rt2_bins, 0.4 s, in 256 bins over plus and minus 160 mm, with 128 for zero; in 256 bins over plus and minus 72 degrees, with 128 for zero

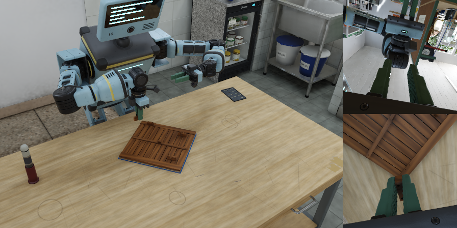R 440 -96 223, 0 0 -100, 100 -4 0, 10. L 435 107 360, 0 -100 0, 100 0 0, 26. Base. Camera 1581 -731 1143, -67 48 -57, 57 82 3

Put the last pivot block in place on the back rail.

0 129 116 101 128 128 188 255 128 128 128 128 128 128 195 128 128 128
